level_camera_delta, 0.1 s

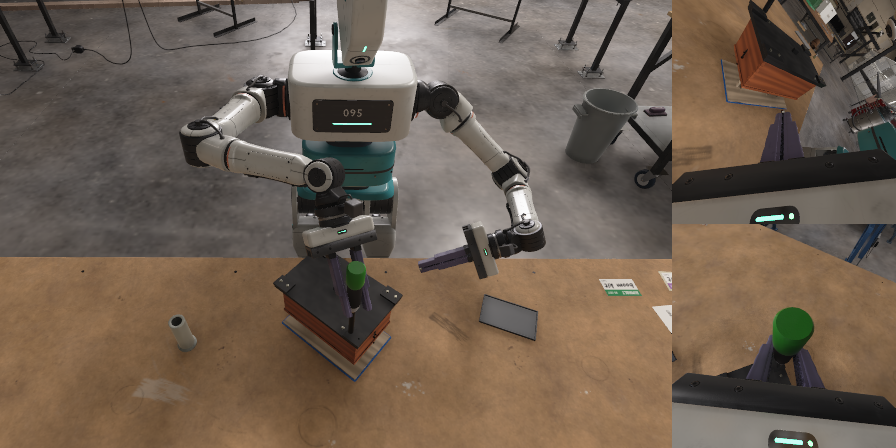R 53 691 441, 25 75 -61, -93 0 -38, 30. L 239 837 656, -90 43 -3, -38 -76 53, 2. Base. Camera 1767, 1 72 69, 100 -2 0

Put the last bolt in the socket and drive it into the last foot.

R500506500500500500471 L478489508470512510498 B500500500
